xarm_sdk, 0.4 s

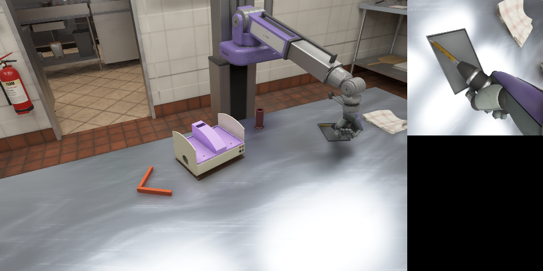R 732 65 27, 14 -59 -80, 4 81 -59, 0, tips 36 65 102, 19 31 75, 6 29 74, -8 26 68, -19 29 64. Base. Camera 1469 -780 711, -80 27 -53, 35 93 -6
arm.set_servo_cartesian([732.3, 65.2, 26.7, -143.4, 7.8, -177.0])
arm.set_gripper_position(0)
arm.move_thumb(36.4, 65.2, 102.0)
arm.move_index(19.1, 31.0, 75.2)
arm.move_middle(5.7, 28.6, 73.9)
arm.move_ring(-8.4, 26.0, 68.3)
arm.move_little(-18.7, 28.9, 64.4)
base.move(0.0, 0.0, 0.0)

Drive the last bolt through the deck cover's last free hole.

arm.set_servo_cartesian([723.6, 47.6, 27.6, -143.3, 7.7, -183.6])
arm.move_thumb(34.3, 71.5, 98.4)
arm.move_index(20.0, 31.0, 56.2)
arm.move_middle(5.9, 28.5, 71.9)
arm.move_ring(-9.3, 27.1, 56.3)
arm.move_little(-14.7, 30.0, 61.6)
base.move(0.0, 0.1, 0.0)
